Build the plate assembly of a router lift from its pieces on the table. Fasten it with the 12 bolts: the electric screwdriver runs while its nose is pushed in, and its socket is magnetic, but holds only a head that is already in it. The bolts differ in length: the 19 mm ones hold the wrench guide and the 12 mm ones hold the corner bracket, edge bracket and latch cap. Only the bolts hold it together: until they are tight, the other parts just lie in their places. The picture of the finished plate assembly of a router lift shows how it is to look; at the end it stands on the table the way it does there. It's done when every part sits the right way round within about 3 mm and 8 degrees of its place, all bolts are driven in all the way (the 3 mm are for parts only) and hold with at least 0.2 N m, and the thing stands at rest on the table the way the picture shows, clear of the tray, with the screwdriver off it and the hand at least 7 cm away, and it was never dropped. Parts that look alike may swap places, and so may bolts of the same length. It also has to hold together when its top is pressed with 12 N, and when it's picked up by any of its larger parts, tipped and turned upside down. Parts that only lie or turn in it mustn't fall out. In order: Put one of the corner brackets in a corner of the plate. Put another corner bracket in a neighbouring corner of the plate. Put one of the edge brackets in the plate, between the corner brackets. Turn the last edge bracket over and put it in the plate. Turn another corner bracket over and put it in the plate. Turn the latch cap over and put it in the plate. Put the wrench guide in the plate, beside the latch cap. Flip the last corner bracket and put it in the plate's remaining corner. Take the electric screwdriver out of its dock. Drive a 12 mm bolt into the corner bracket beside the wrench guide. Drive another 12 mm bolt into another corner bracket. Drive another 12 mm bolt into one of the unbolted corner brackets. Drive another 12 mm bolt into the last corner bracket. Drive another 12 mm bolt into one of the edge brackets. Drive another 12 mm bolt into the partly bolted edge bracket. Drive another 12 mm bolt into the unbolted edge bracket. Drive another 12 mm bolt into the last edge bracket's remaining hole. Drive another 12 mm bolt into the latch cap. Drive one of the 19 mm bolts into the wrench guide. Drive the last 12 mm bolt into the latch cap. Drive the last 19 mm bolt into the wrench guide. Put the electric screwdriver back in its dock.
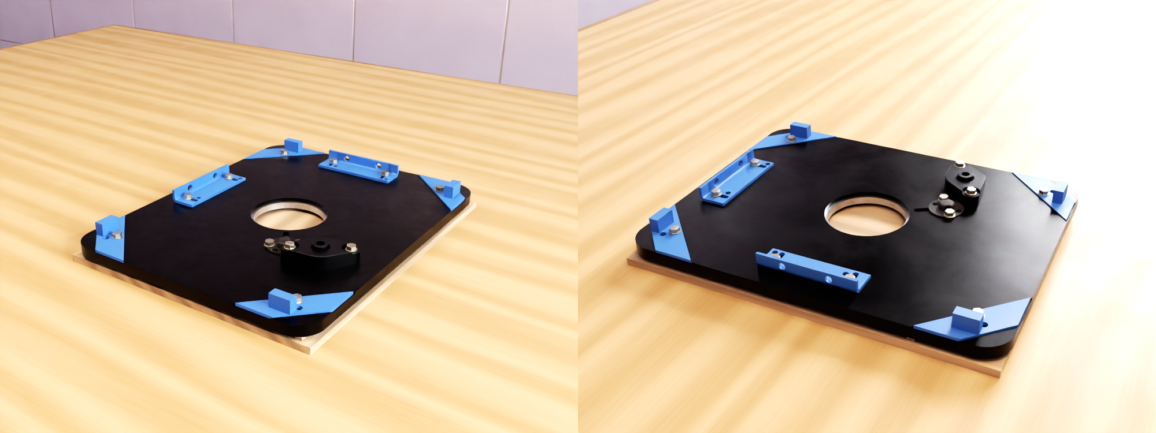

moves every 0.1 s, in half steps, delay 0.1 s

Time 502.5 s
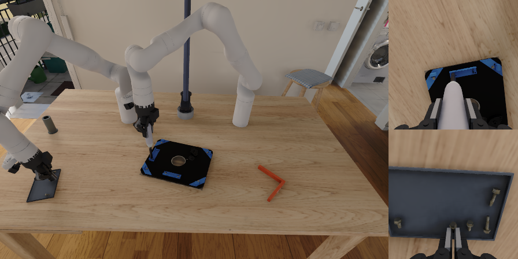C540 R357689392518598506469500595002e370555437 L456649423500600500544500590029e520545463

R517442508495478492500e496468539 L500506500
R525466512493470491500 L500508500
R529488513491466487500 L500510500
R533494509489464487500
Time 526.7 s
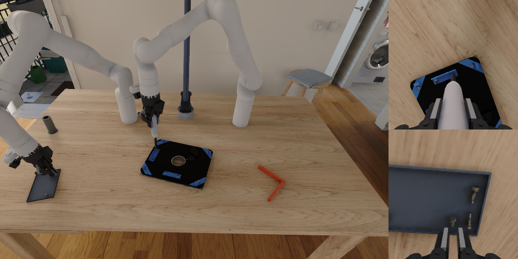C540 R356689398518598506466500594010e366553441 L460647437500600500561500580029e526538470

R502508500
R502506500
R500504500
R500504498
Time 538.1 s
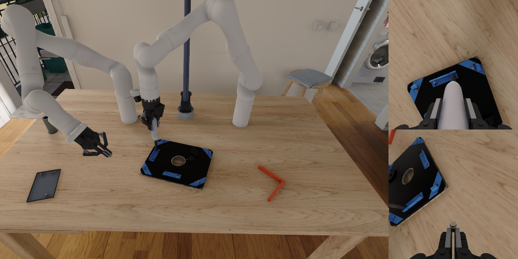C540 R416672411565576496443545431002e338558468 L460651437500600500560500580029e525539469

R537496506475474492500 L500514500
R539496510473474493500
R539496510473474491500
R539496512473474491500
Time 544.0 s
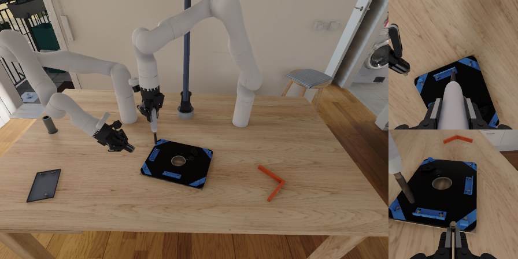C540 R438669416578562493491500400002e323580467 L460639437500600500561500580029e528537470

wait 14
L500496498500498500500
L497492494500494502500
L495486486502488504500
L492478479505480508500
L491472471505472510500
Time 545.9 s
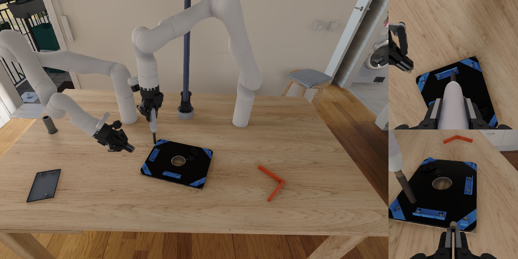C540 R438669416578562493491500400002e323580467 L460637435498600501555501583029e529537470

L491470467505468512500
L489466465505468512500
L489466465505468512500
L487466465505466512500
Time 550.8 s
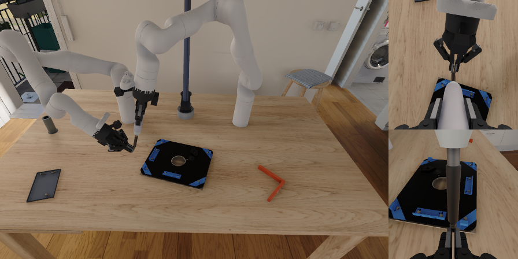C540 R438669416578562493491500400002e323580467 L451626415474597503495496600029e531538463

hold
L498500502
L498500500
hold
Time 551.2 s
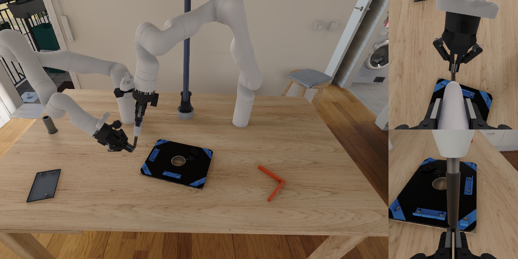C540 R438668416578562493491500400002e323580467 L451627415474597503495496600029e531538463

L500502500
L500504500
hold
L500502500
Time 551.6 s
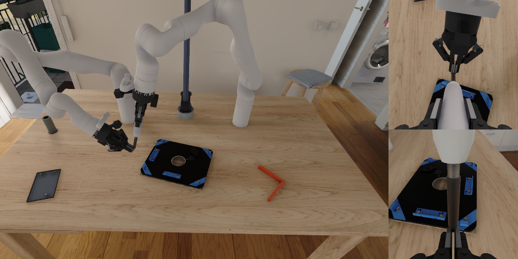C540 R438669416578562493491500400002e323580467 L450628415474597503495496600029e531539463

hold
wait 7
R500500500500500498500
hold
hold
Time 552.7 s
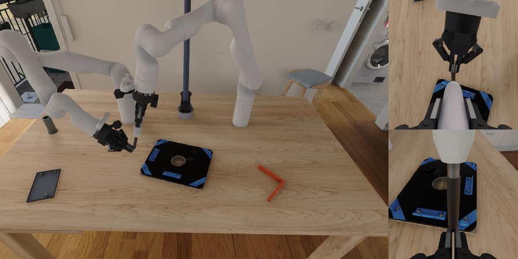C540 R438669416578562493491500400002e323580467 L450628415474597503495496600029e531539463

hold
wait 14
R500500500500500500514
R500500500500500500507
hold
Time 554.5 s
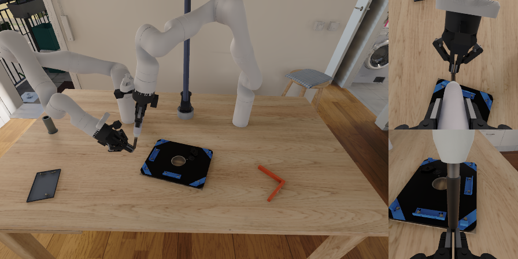C540 R438669416578562493491500400021e323580467 L450629415475597503495496600029e531539463

hold
hold
hold
R496496500 L502492500
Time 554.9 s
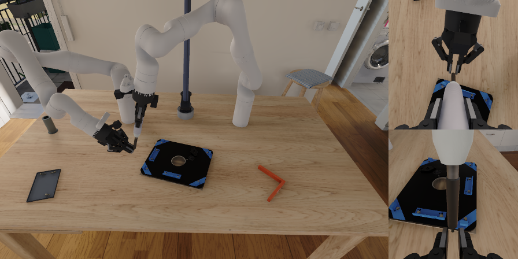C540 R438669416578562493491500400013e323580467 L450629415474597503495496600029e531539463

R484488502 L506480499
R466478499498498502500 L518472500500500498500
R440472498499498506500 L547482506499500494500
R421478494497496514500 L575502511499500490500
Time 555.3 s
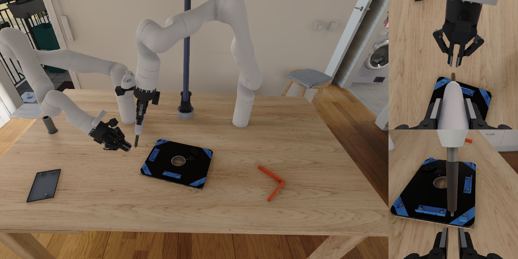C540 R433666416578563493492499400013e322579471 L453625416475597502495496600029e532538464

R408496487496492524500 L594516515499500488500
R406512483495490531500 L600518518499500486500
R404520481495490535500e529452505 L602522520498500484500
R404520481496490537500 L602522516498500484500
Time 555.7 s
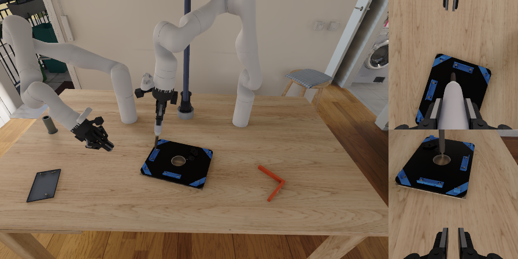C540 R414665414566575494497495400013e325570479 L473628419484599501495498600029e540532469

R404518481496488539500 L602524514498500484500
R404516483496488539500 L602524512498500484500
R404518481496488539500 L594528513499500486500
R402520481496488537496 L580534514501500488500
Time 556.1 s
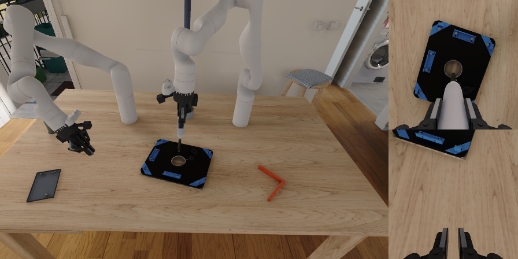C540 R394669410545589496507492401013e331560479 L494634422495600500495500600029e548527475

R402522481497486536500 L551544511501500492500
R402520479498486538500 L525544506e490504499
R401518477500486538504 L508536501500500498500
R401516477500488538500 L502524500
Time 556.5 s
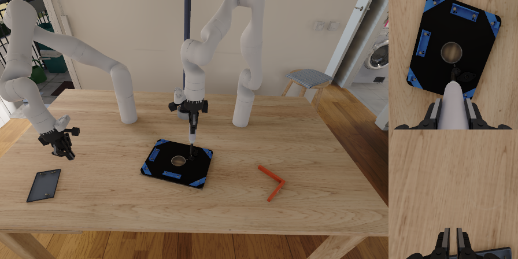C540 R373673406521598497518493402007e337555475 L503643424499600500494500600029e550526476

R403518477499488536500 L500514498
R414524480499488534500 L500510500
R430542485499490528500e511508465 L500504500
R457554490498492520500 L502502500
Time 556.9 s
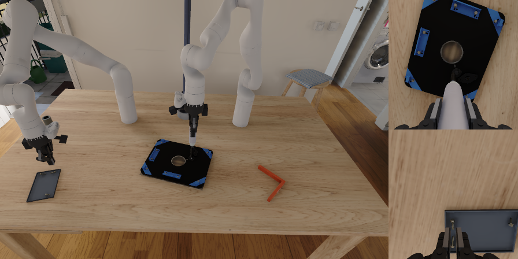C540 R352679402495600497528499404007e343553467 L503646423500600500495500600029e549527475

R480556496
R498542496
R502530500500500502500
R502516500
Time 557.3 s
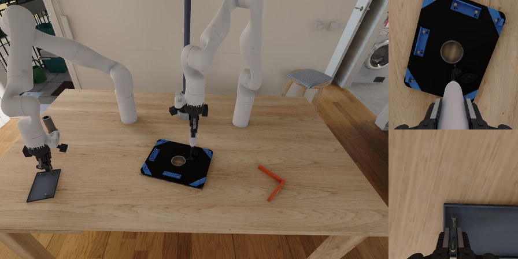C540 R350688401491600497530500405007e342557463 L504647423499600500494500600029e549527475

R502512500
R500510500
R502506500
R504504500
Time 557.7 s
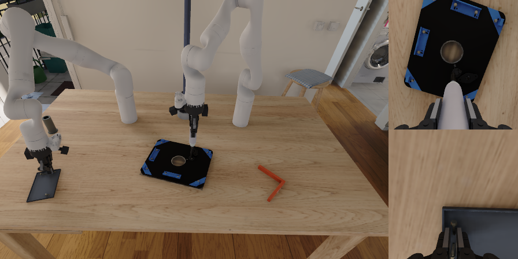C540 R350691401490600497530500405007e342558461 L504647423499600500495500600029e549527475

R506504497
R506504495
hold
R502502498
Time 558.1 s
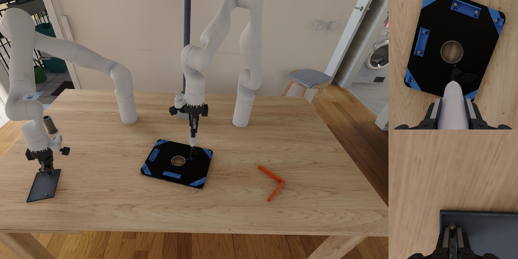C540 R351691401490599497530500405007e342558460 L504647423499600500495500600029e549527475

R500502498
hold
hold
hold
hold
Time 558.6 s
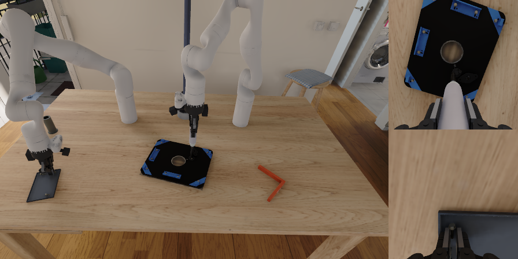C540 R351692400490599497530500405007e342559459 L504647423499600500495500600029e549527475

hold
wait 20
R498500500
hold
hold
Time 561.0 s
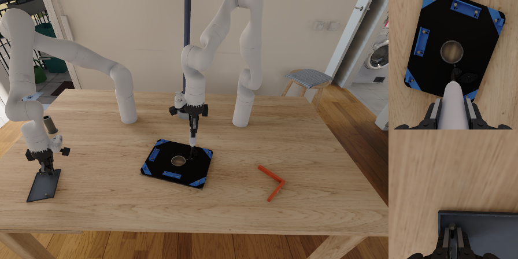C540 R351692400490599497530500405007e342559459 L504647423499600500495500600029e549527475

hold
hold
hold
hold
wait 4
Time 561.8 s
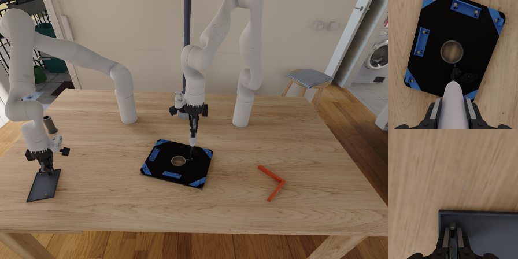C540 R351692400490599497530500405007e342559459 L504647423499600500495500600029e549527475

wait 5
R500500500500500500493 L500500498
L502502498
L504502498
L504502500
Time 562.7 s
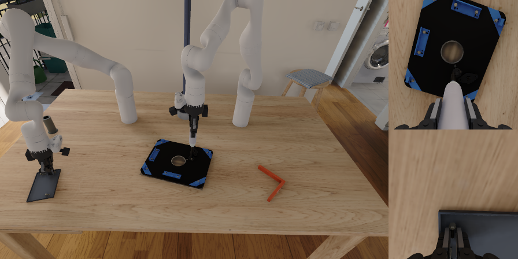C540 R351692400490599497530500405003e342559459 L504647423500600500495500600029e549527474

L502502500
L500502500
L500502500
L500504500
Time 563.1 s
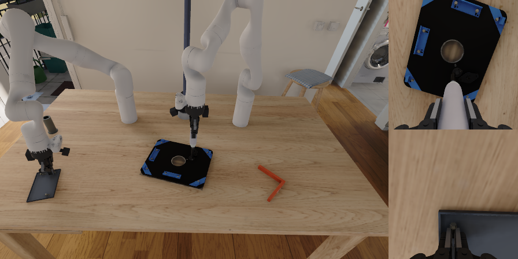C540 R351692400490599497530500405003e342559459 L504648423500600500495500600029e548527474

L500504502
hold
L500500500
hold
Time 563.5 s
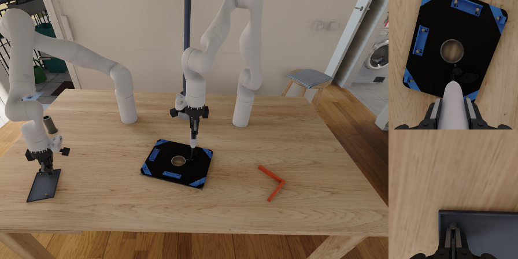C540 R351692400490599497530500405003e342559459 L504649423500600500495500600029e548527474

hold
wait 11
R500490500 L500500500
R500476500 L500502502
R510452503500502498500 L500506502
